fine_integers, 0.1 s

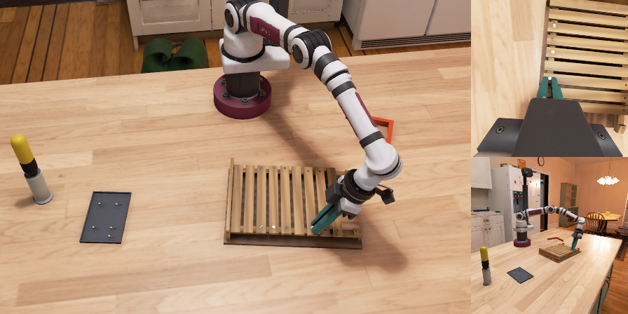R 504 98 52, -7 -41 -91, -98 17 0, 6. Camera 1131 -171 995, -67 9 -74, 13 99 0
50446,9763,5248,17889,-21322,3936,606

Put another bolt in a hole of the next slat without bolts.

50447,9761,5253,17889,-21322,3937,980
